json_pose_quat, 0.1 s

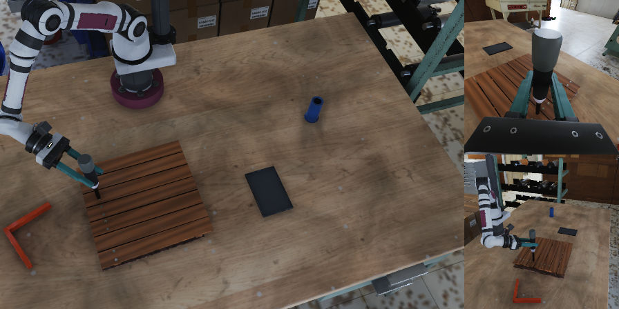R 393 -186 174, 67 67 -33, 71 -70 0, 29. Camera 1003 -117 1210, -47 24 -85, 32 94 8
{"arm": {"position": [0.393, -0.186, 0.174], "rotation": [0.224, -0.752, -0.313, -0.536], "gripper": 0.029}}

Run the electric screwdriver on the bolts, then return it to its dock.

{"arm": {"position": [0.394, -0.187, 0.174], "rotation": [0.201, -0.764, -0.280, -0.545], "gripper": 0.000}}
